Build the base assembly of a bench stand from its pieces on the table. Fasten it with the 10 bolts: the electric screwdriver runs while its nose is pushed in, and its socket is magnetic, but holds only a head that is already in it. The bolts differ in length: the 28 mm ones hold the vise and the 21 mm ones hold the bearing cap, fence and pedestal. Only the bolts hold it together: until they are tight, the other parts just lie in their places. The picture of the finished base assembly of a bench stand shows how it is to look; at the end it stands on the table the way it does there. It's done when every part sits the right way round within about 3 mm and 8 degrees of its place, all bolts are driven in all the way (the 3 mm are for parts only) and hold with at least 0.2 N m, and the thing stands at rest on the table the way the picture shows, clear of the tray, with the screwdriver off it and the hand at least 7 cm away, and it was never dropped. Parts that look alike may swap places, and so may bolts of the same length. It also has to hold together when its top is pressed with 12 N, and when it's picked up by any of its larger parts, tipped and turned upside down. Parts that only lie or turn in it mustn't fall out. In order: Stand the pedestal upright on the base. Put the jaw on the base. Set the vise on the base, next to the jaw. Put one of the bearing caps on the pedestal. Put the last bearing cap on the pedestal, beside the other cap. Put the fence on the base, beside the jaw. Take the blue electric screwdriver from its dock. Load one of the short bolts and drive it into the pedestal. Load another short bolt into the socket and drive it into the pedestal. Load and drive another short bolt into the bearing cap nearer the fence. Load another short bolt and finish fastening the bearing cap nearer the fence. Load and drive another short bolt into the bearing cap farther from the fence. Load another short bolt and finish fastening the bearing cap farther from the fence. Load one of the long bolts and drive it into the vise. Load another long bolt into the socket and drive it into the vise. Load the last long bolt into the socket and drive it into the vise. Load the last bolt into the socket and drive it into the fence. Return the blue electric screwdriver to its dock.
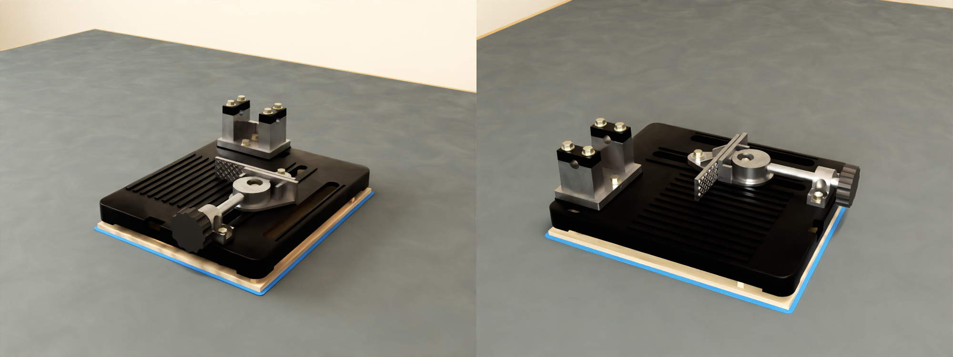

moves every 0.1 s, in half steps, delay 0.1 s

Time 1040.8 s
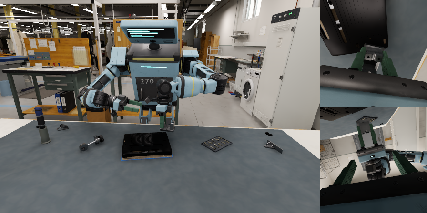C519 R475581474598519493507500600088e376586538 L506605468500600500533500594036e580550489

L499502511502568499500
L497504511500570500500
L497506511500570500500
L499506509500568500500e502490499
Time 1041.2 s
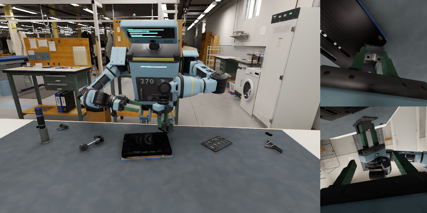C519 R475581474598519493507500600088e376586538 L506606470500600500576500565036e580549489

L499510509500564500500
L500514506501560502500
L500524506500544500500
L501530502500522500500
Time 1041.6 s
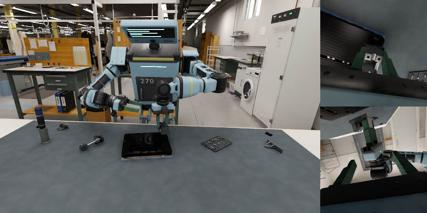C519 R475581474598519493507500600088e376586538 L505608472500600500597500522036e580549489

L498524501500508500500
L500510500
hold
hold
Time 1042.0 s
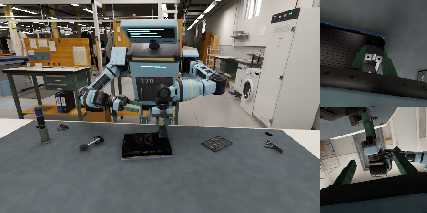C519 R475581474598519493507500600088e376586538 L505613472500600500599500512036e580551489

L500500500
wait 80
L502504499498502501500
L502508499496502499500
L502510499496500499500
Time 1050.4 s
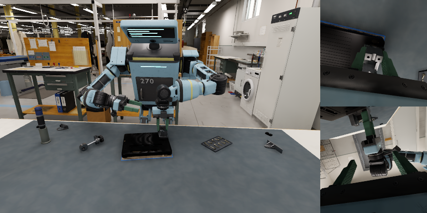C519 R475581474598519493507500600088e376586538 L505614472500600500599500512036e580551489

L500506500496500501500
L502506499
L502504499
L500504500
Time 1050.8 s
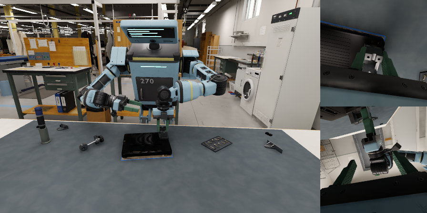C519 R475581474598519493507500600088e376586538 L506616472499600497599501511036e581552490

L500504500
L502506499
hold
L502508499
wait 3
Le501518504
hold
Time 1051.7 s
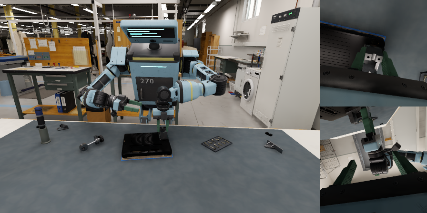C519 R475581474598519493507500600088e376586538 L506616472499600498599501512036e581552490

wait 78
L502506499
L502504499
hold
hold
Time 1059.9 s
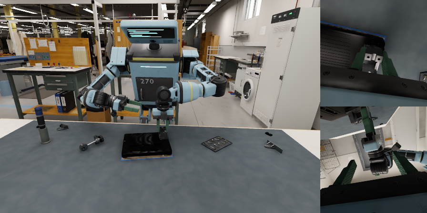C519 R475581474598519493507500600088e376586538 L506616472499600498599501512036e581554490

L502506499
hold
L502508499
hold
L502510499
L502512499
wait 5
Le502518506
hold
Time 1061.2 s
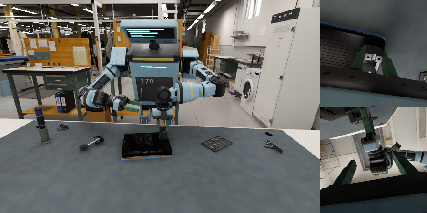C519 R475581474598519493507500600088e376586538 L505616472500600498599501512036e580554490

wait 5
L503510501
L503508501
L504508499
L504506499
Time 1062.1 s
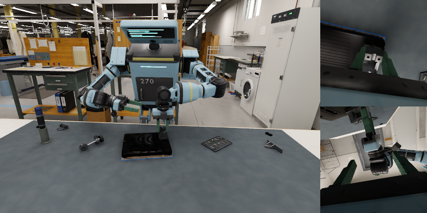C519 R475581474598519493507500600088e376586538 L505616472500600497599501512036e581555490

hold
L501508497
hold
L499506498
L500506500
hold
L499506503
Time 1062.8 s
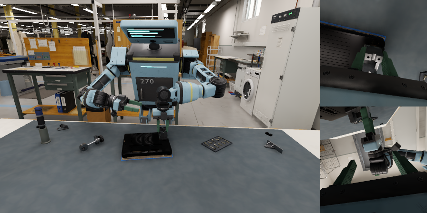C519 R475581474598519493507500600088e376586538 L505616472500600498599501512036e580555490

L501506502
L501508504
hold
L503506503
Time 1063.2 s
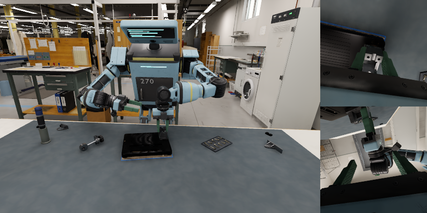C519 R475581474598519493507500600088e376586538 L505616472500600497599501512036e581555490

L505506503
L504508501
L506508500
L506508498
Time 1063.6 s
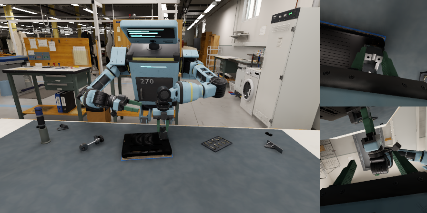C519 R475581474598519493507500600088e376586538 L506616472499600497599501512036e581555490

L505508496
hold
L506506494
L504506492
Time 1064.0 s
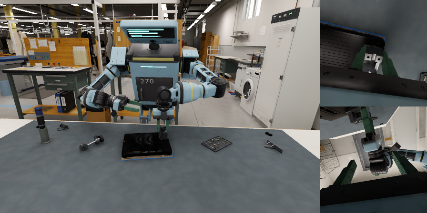C519 R475581474598519493507500600088e376586538 L506616472499600498599502512036e581556490

L502508493
L501506491
L499506492
hold
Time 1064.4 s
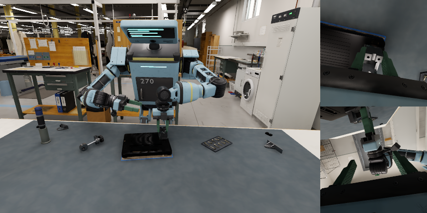C519 R475581474598519493507500600088e376586538 L505616472500600499599501512036e580556490

L498506492
L496506493
L496506495496500501500
L494506496
L497506499498498501500
L498504501
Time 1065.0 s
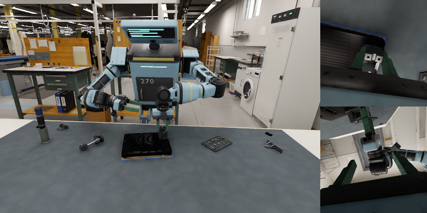C519 R475581474598519493507500600088e376586538 L505616472500600498599500512036e580556490

L501504502
L501506502498500501500
L503506501
hold
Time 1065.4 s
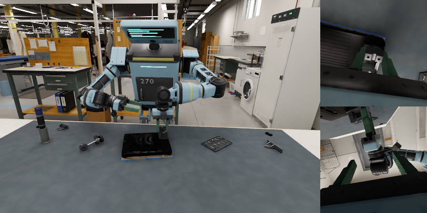C519 R475581474598519493507500600088e376586538 L505616472500600497599500513036e580556490

L503506501500502500500
hold
L503508503
hold
L506506504
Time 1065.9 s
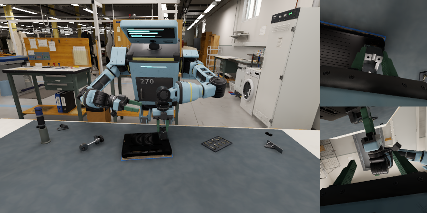C519 R475581474598519493507500600088e376586538 L505616472500600497599500512036e580555490

hold
L508508506
hold
L510508505502500499500
